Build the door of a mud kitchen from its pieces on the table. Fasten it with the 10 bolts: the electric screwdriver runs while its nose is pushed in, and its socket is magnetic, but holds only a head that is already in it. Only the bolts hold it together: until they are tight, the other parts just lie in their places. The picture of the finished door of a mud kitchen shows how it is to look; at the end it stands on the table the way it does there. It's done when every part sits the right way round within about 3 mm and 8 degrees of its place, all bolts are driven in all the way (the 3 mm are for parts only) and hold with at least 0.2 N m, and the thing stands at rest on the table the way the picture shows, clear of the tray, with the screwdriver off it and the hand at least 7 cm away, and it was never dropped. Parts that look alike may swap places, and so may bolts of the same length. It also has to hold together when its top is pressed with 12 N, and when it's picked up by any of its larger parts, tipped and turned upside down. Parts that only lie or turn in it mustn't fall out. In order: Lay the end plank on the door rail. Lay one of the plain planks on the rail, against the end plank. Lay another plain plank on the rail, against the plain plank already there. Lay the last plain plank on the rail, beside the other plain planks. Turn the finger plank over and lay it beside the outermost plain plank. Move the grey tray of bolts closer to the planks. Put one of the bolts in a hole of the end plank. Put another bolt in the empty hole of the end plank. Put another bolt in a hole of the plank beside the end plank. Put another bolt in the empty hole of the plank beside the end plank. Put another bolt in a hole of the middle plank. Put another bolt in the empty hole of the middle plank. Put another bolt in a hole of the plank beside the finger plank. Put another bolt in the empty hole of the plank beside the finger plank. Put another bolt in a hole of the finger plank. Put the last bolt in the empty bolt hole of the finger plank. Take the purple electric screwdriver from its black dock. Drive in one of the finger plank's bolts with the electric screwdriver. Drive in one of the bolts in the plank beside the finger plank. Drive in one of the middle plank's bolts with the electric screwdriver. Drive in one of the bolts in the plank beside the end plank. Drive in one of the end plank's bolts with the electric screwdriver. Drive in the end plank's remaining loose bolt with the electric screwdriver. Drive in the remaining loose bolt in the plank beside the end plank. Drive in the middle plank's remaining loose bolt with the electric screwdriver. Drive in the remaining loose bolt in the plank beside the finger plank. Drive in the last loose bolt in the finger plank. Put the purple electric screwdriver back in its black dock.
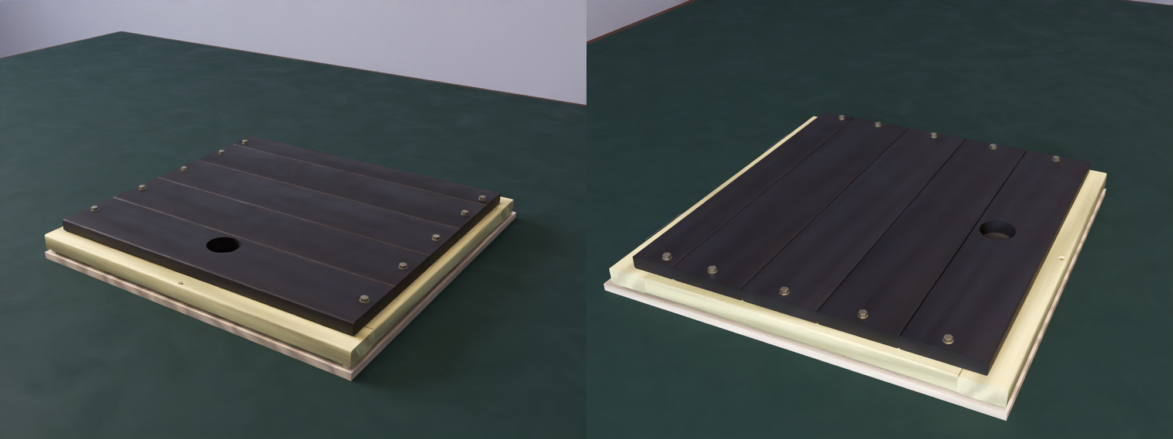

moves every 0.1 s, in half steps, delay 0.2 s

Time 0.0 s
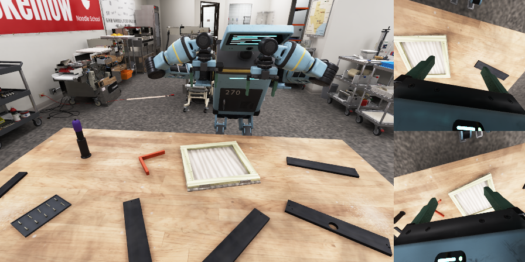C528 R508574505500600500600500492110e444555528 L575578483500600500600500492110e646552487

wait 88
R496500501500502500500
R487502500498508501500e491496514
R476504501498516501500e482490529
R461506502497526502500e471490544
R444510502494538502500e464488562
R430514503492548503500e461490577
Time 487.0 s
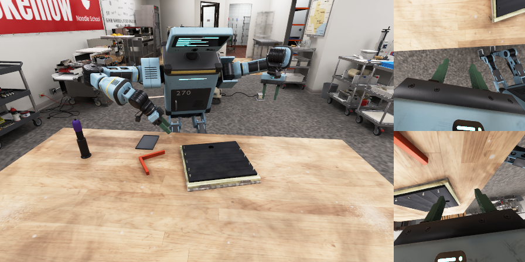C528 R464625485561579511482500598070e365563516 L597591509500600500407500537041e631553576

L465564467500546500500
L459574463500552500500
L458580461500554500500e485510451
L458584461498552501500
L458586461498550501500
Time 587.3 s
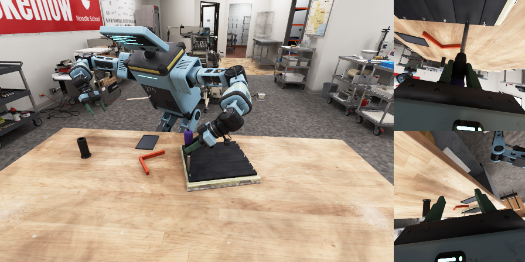C528 R351625538551579465557500582070e303563630 L489615423423564506492500400029e546559493

hold
hold
hold
L500512500
hold
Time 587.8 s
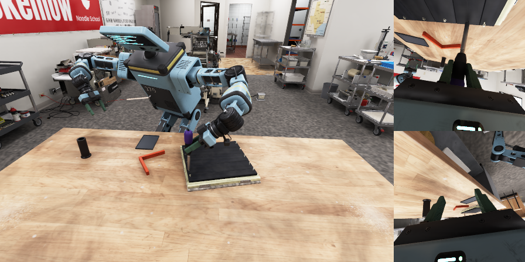C528 R351625538551579465557500582070e303563630 L489615423423564506492500400029e546559493

hold
L500512503
hold
hold
hold
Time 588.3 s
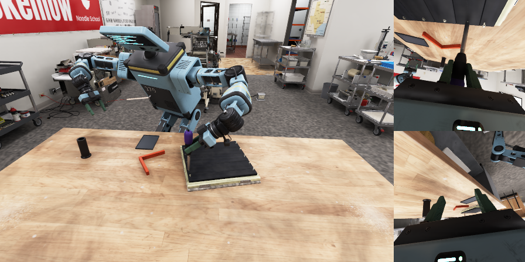C528 R351625538551579465557500582070e303563630 L489615423423563506492500400029e546559493

hold
hold
hold
L500512500
hold
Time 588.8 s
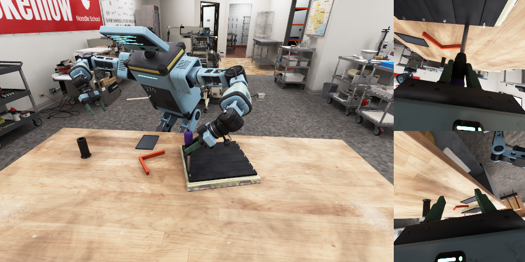C528 R351625538551579465557500582070e303563630 L489616423423563506492500400029e546559493

L498512501
L500512503
hold
hold
L498512501
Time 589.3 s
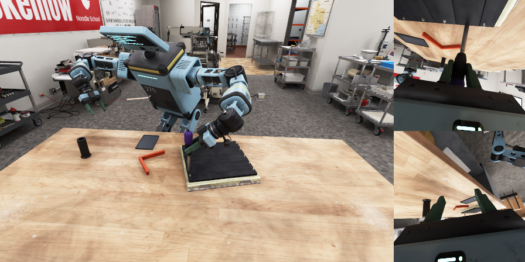C528 R351625538551579465557500582070e303563630 L489616423423563506492500400029e546559493

hold
hold
L501512502
hold
hold
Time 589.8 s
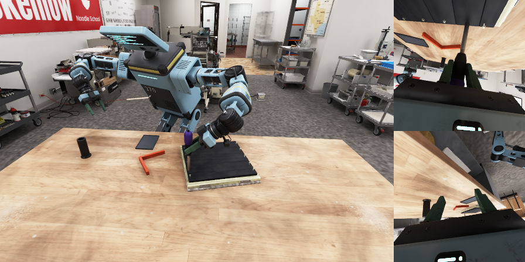C528 R351625538551579465557500582070e303563630 L489616423423564506492500400029e546559492

L498512501
hold
hold
Le480468490
hold
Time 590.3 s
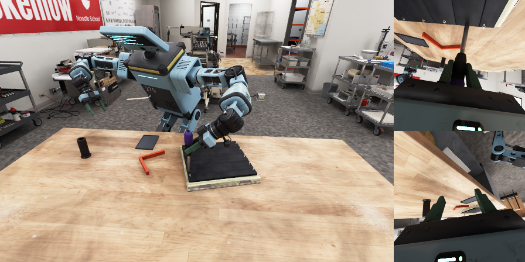C528 R351625538551579465557500582070e303563630 L489616423423563506492500400029e546559492

hold
L501512502
hold
hold
hold
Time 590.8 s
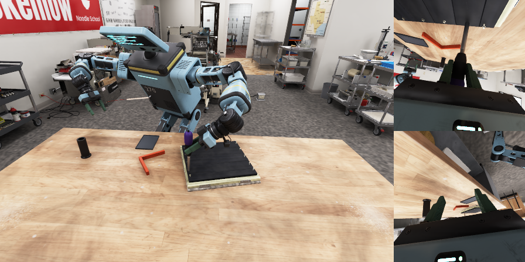C528 R351625538551579465557500582070e303563630 L489616423423563506492500400029e544555492

hold
hold
hold
hold
L498510501
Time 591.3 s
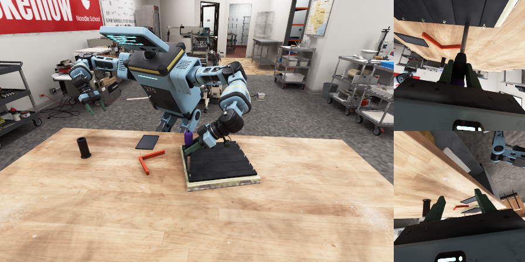C528 R351625538551579465557500582070e303563630 L489616423423563506492500400029e544555491

L498508501
L500502503
L501498502
L501494502
L500488500
L500478500
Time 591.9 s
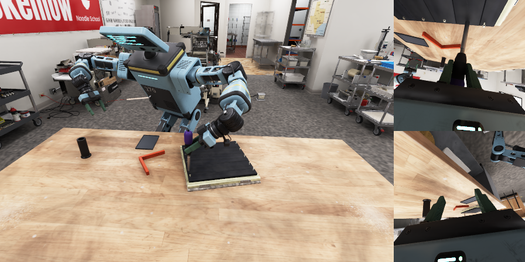C528 R351625538551579465557500582070e303563630 L489615423423563506492500400029e544555492

L499468498
L503476490
L504482479
L506490471
L504494469
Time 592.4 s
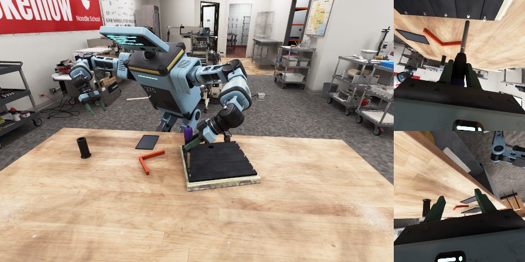C528 R351625538551579465557500582070e303563630 L489611422423564506492500400029e543553492

L506498471
L504500472
L503504480
L501504492
hold
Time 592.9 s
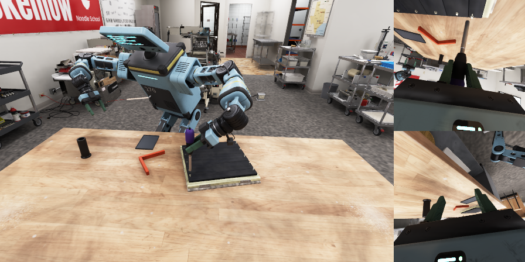C528 R351625538551579465557500582070e303563630 L490609415423563507492501400029e535553485

hold
hold
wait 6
L499502498
L499506498
L499508498
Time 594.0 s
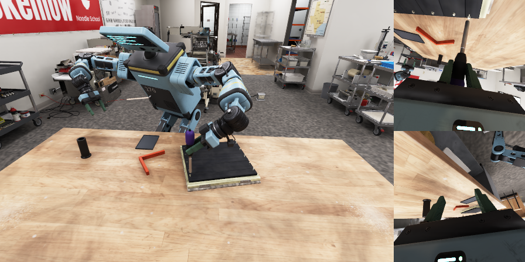C528 R351625538551579465557500582070e303563630 L491610413423564506492500400029e534554485

L500508500
L500508500
L500508500
L500508500
L500508500
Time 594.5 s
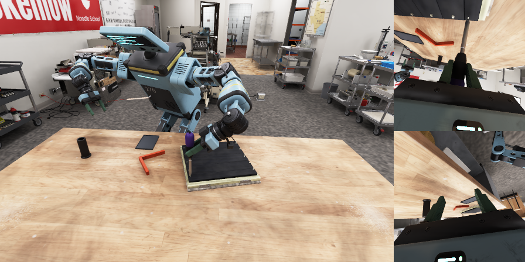C528 R351625538551579465557500582070e303563630 L490612413423564506492500400029e534555484

L500508500
L500498500
hold
hold
hold
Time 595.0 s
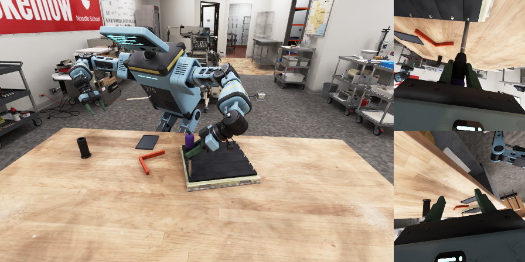C528 R351625538551579465557500582070e303563630 L490613413423563506492500400029e533556484

hold
hold
L500500500
L500504500
L500510500
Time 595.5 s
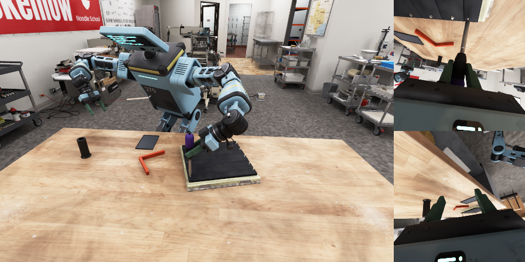C528 R351625538551579465557500582070e303563630 L490613413423564506492500400029e533555484

L500512500
L501514502
hold
L502510499
L500510500
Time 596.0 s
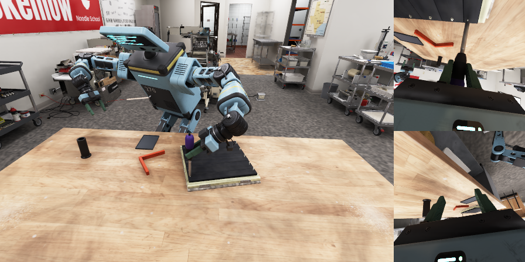C528 R351625538551579465557500582070e303563630 L490614413423563506492500400029e533556483

L500512500
hold
hold
L500512500
hold
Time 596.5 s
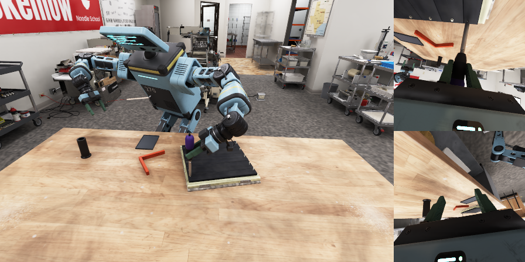C528 R351625538551579465557500582070e303563630 L490615413423563506492500400029e533556483

L500512500
hold
hold
L500512500
hold
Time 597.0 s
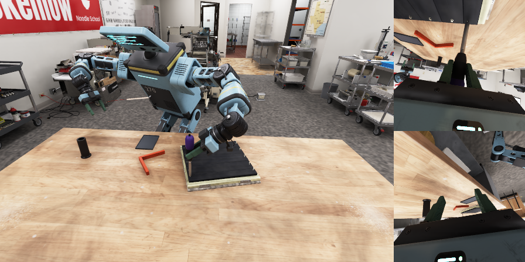C528 R351625538551579465557500582070e303563630 L490615413423563506492500400029e533556483

L500512500
hold
hold
hold
hold
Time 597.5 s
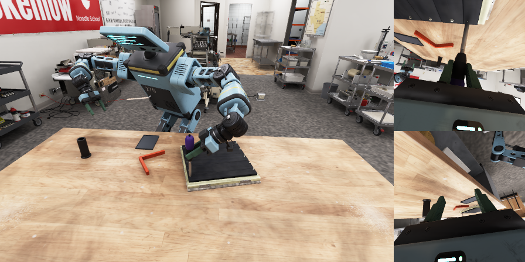C528 R351625538551579465557500582070e303563630 L490615413423563506492500400029e533557483

hold
L500512500
hold
hold
L500512500
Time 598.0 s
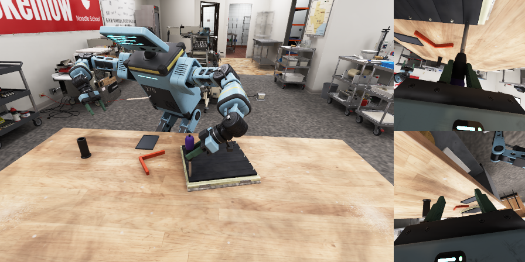C528 R351625538551579465557500582070e303563630 L490616413423564506492500400029e533557483

hold
hold
hold
hold
Le493496498
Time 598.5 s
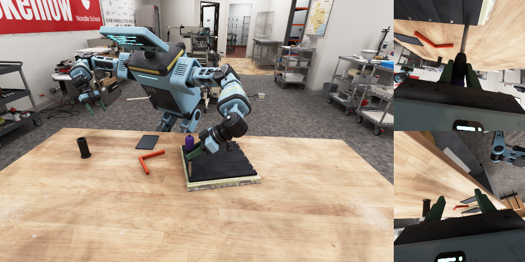C528 R351625538551579465557500582070e303563630 L490616413423563506492500400029e533557483

hold
L500512500
hold
hold
hold
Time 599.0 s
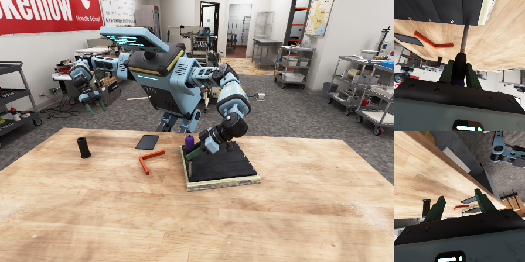C528 R351625538551579465557500582070e303563630 L490616413423563506492500400029e532556483

hold
L500512500
hold
L500512500
hold
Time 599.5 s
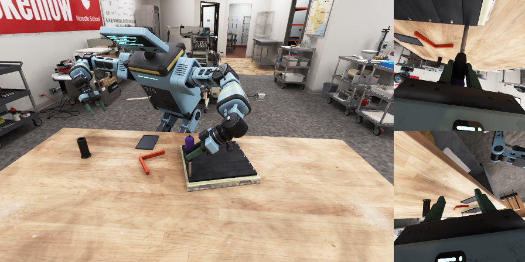C528 R351625538551579465557500582070e303563630 L490616413423563506492500400029e532556483

L500512500
L500514500
hold
hold
hold
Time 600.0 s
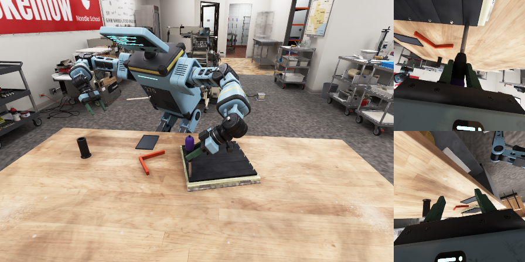C528 R351625538551579465557500582070e303563630 L490616413423563506492500400029e532556483

L500512500499502498500
hold
hold
hold
hold
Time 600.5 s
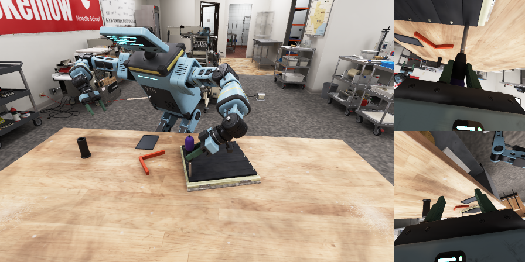C528 R351625538551579465557500582070e303563630 L490616413423564506492500400029e532556483

L502514499
hold
hold
hold
hold
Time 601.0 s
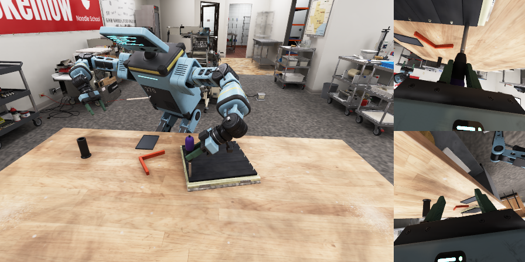C528 R351625538551579465557500582070e303563630 L490616413423564506492500400029e532556482

hold
hold
hold
hold
hold
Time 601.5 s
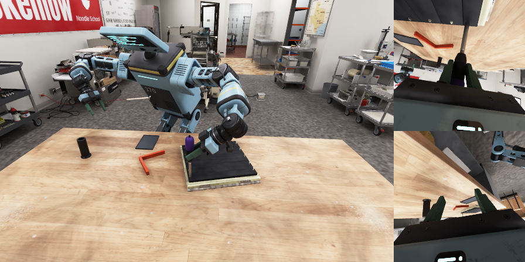C528 R351625538551579465557500582070e303563630 L490616413423564506492500400029e532556482

hold
hold
hold
hold
hold
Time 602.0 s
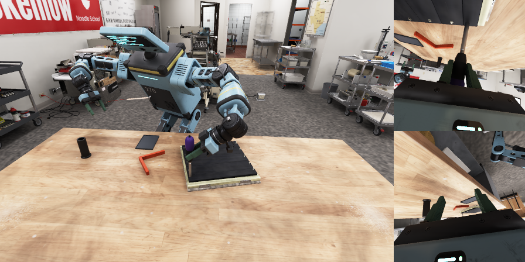C528 R351625538551579465557500582070e303563630 L490616413423564506492500400029e532556482

hold
hold
hold
hold
hold
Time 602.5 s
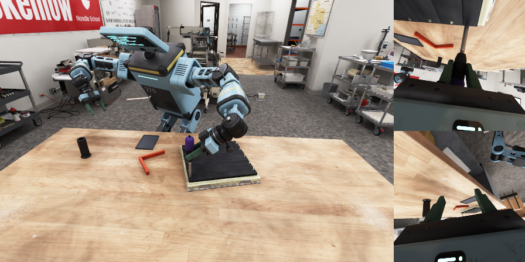C528 R351625538551579465557500582070e303563630 L490616413423564506492500400029e532556482

hold
hold
hold
hold
hold
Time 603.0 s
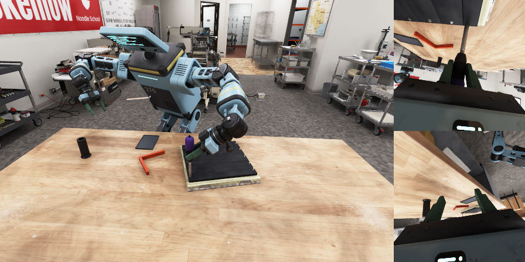C528 R351625538551579465557500582070e303563630 L490616413423564506492500400029e532556482

hold
hold
hold
hold
L500512500
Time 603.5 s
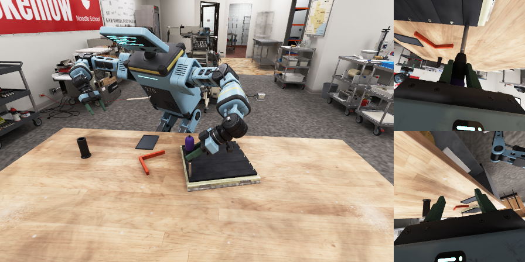C528 R351625538551579465557500582070e303563630 L490616413423564506492500400029e532556482

hold
L500508500
L502502499
L502496499
L502490499
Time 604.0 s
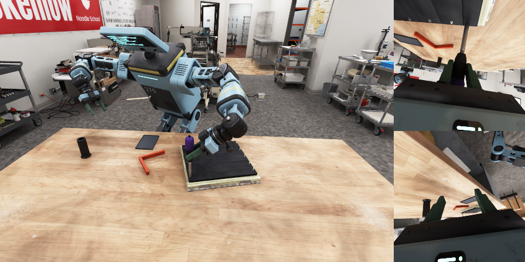C528 R351625538551579465557500582070e303563630 L490616413423564506492500400029e532556483

L503484500
L504474499
L511470502500496500500
L524474505500492500500
L539476505500488500500
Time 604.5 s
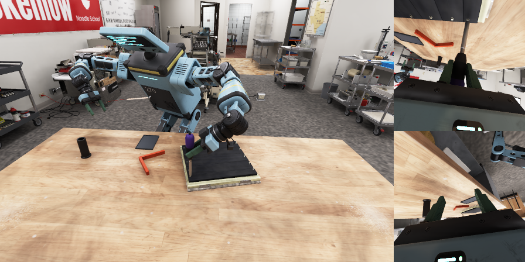C528 R351625538551579465557500582070e303563630 L491613413423564506492500400029e533554484

L556478508500482500500
L568480511501478502500e552488546
L575484513501474502500e545480546
L580488513500474500500
L588492514500472500500
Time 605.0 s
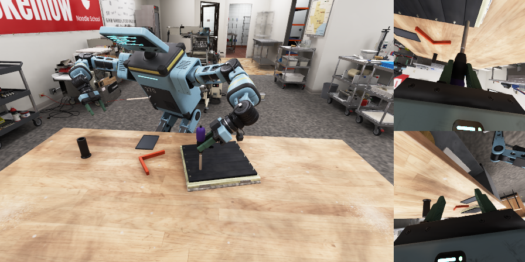C528 R351625538551579465557500582070e303563630 L503607415423564495506500400029e543551492

L597490512500468500500
L602496513500468500500
L602500516500468500500
L601508514502468499500
L598510514502468499500
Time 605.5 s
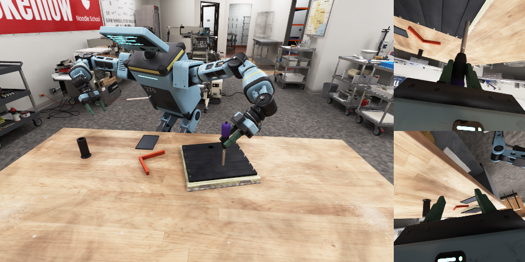C528 R351625538551579465557500582070e303563630 L527605418427563474534500406029e552546505

L591514514500470500500
L580514513499474498500
L562516509499480498500
L545514506500486500500
L527510502500492500500
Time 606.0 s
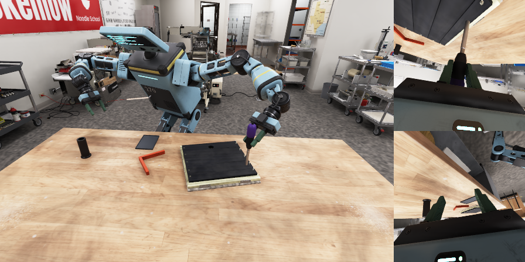C528 R351625538551579465557500582070e303563630 L552608422438564455559501419029e557544512

L513506500
hold
hold
hold
L501498502
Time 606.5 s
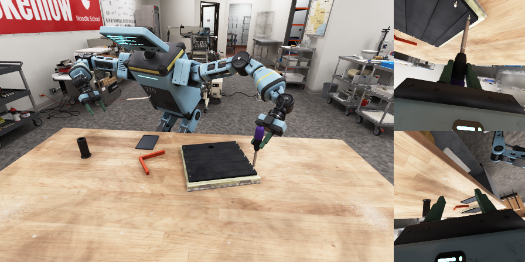C528 R351625538551579465557500582070e303563630 L559611423441564451564500423029e558546513

hold
L500498500500498500500
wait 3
L500500500
L500504500
L500508500
L502508499
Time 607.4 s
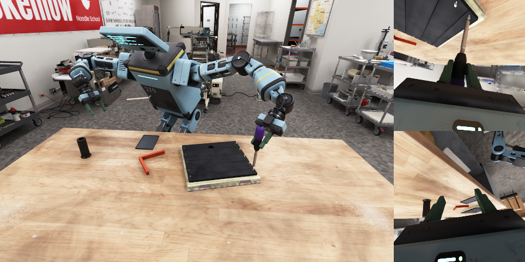C528 R351625538551579465557500582070e303563630 L559611423441564450565500424029e558545513

L502506499
L500508500
L500508500
L500508500
L500506500
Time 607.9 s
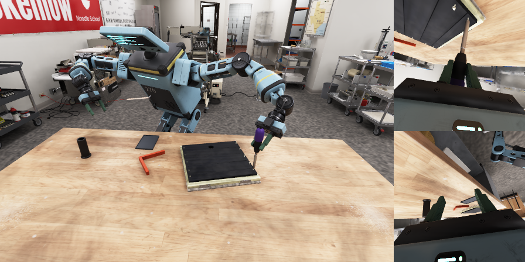C528 R351625538551579465557500582070e303563630 L560613422441564450565500424029e558547513

L500500500
hold
hold
hold
hold
hold
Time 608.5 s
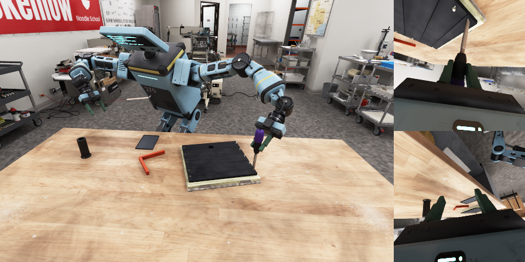C528 R351625538551579465557500582070e303563630 L559614422441564450565501424029e558548512

hold
L500502500
L500506500
L500510500
hold
L500510500
hold
L499512498
hold
